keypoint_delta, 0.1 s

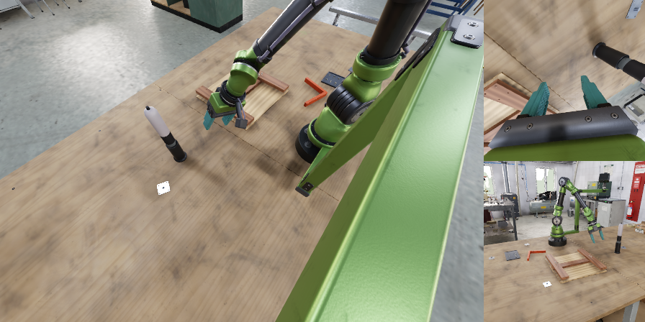R -85 421 373, -43 90 8, -78 -32 -54, 63. Camera 527, 0 88 47, 100 0 0

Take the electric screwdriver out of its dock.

R486500471481487526497497502
